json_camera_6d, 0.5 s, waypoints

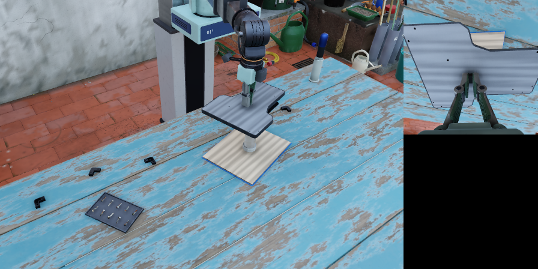R 147 -108 1136, -1 76 65, 63 -50 59, 7. Base. Camera 878, 0 -76 -65
{"arm": {"position": [0.147, -0.108, 1.136], "rotation": [-0.775, -0.411, 0.480, 0.632, -0.498, 0.594], "gripper": 0.007}, "base": [0.000, 0.000, 0.000]}

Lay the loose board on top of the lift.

{"arm": {"position": [0.155, -0.096, 1.139], "rotation": [-0.776, -0.410, 0.480, 0.631, -0.498, 0.594], "gripper": 0.000}, "base": [0.000, 0.000, 0.000]}
